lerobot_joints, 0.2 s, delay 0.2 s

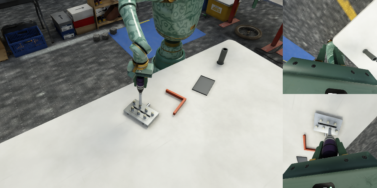R joints 22 108 -48 76 139 -77 52, 285 -698 203, -1 1 -100, -87 -50 0, 37. L joints 61 70 -40 119 141 -140 115, 400 360 267, 0 0 -100, 30 -95 -1, 24. Torso joints 322. Base. Camera 758 -1227 911, -45 51 -74, 75 66 0
{"right_j1.pos": 22.2, "right_j2.pos": 108.2, "right_j3.pos": -47.6, "right_j4.pos": 76.4, "right_j5.pos": 139.2, "right_j6.pos": -77.3, "right_j7.pos": 52.0, "right_grip.pos": 34, "left_j1.pos": 61.2, "left_j2.pos": 69.6, "left_j3.pos": -40.3, "left_j4.pos": 119.2, "left_j5.pos": 140.6, "left_j6.pos": -140.2, "left_j7.pos": 115.1, "left_grip.pos": 22, "t1.pos": 322.1, "forward.pos": 0.0, "left.pos": 0.0, "turn_left.pos": 0.0}

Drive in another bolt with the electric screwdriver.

{"right_j1.pos": 22.3, "right_j2.pos": 108.1, "right_j3.pos": -47.9, "right_j4.pos": 76.2, "right_j5.pos": 139.1, "right_j6.pos": -77.0, "right_j7.pos": 51.7, "right_grip.pos": 25, "left_j1.pos": 61.1, "left_j2.pos": 69.6, "left_j3.pos": -40.3, "left_j4.pos": 119.2, "left_j5.pos": 140.6, "left_j6.pos": -140.2, "left_j7.pos": 115.0, "left_grip.pos": 22, "t1.pos": 322.2, "forward.pos": 0.0, "left.pos": 0.0, "turn_left.pos": 0.0}
